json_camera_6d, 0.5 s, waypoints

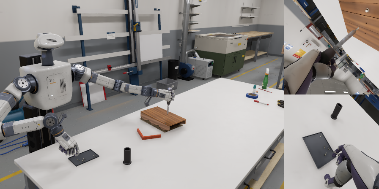R -402 323 1347, -19 85 50, 94 31 -17, 38, tips 14 11 118, 15 85 119, 6 43 74, -10 40 65, -22 40 58. L 228 10 1793, 67 -13 73, -70 -43 57, 0, tips 35 -64 103, 20 -39 66, 5 -37 67, -9 -31 64, -21 -30 63. Base. Camera 815, 3 -94 -33
{"right": {"position": [-0.402, 0.323, 1.347], "rotation": [0.293, -0.434, 0.852, 0.938, 0.305, -0.167], "gripper": 0.038, "thumb": [0.014, 0.011, 0.118], "index": [0.015, 0.085, 0.119], "middle": [0.006, 0.043, 0.074], "ring": [-0.010, 0.040, 0.065], "little": [-0.022, 0.040, 0.058]}, "left": {"position": [0.228, 0.010, 1.793], "rotation": [-0.241, 0.893, 0.381, -0.703, -0.431, 0.566], "gripper": 0.000, "thumb": [0.035, -0.064, 0.103], "index": [0.020, -0.039, 0.066], "middle": [0.005, -0.037, 0.067], "ring": [-0.009, -0.031, 0.064], "little": [-0.021, -0.030, 0.063]}, "base": [0.000, 0.000, 0.000]}

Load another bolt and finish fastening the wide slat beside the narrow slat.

{"right": {"position": [-0.402, 0.331, 1.351], "rotation": [0.293, -0.433, 0.852, 0.938, 0.303, -0.168], "gripper": 0.043, "thumb": [0.013, 0.007, 0.119], "index": [0.015, 0.086, 0.119], "middle": [0.006, 0.043, 0.074], "ring": [-0.010, 0.040, 0.066], "little": [-0.021, 0.039, 0.060]}, "left": {"position": [0.227, 0.027, 1.798], "rotation": [-0.244, 0.894, 0.377, -0.701, -0.431, 0.569], "gripper": 0.000, "thumb": [0.034, -0.066, 0.102], "index": [0.020, -0.045, 0.058], "middle": [0.005, -0.045, 0.061], "ring": [-0.011, -0.041, 0.055], "little": [-0.022, -0.041, 0.048]}, "base": [0.000, 0.000, 0.000]}
